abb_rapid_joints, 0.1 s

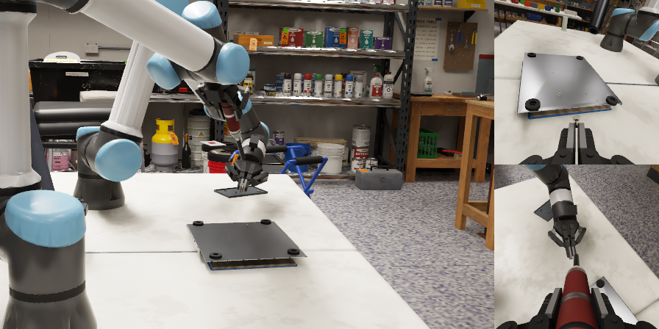R joints 38 0 112 150 74 -19, 398 96 317, 30 57 -76, 89 -47 0, 32. L joints -23 19 120 80 43 36, 460 253 99, -26 -89 -37, -96 20 20, 2. Camera 232 -1391 485, 14 97 -19, 99 -13 4
T_ROB_R: MoveAbsJ [37.9,0.0,112.3,150.0,74.3,-18.9], vmax, fine, tool0;
T_ROB_R: g_MoveTo 31.9;
T_ROB_L: MoveAbsJ [-22.8,18.5,120.1,80.4,43.4,36.4], vmax, fine, tool0;
T_ROB_L: g_MoveTo 1.8;

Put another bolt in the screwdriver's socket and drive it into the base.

T_ROB_R: MoveAbsJ [37.8,0.0,112.4,150.0,74.2,-19.0], vmax, fine, tool0;
T_ROB_R: g_MoveTo 22.0;
T_ROB_L: MoveAbsJ [-17.5,23.3,115.1,72.9,43.4,22.3], vmax, fine, tool0;
T_ROB_L: g_MoveTo 0.3;
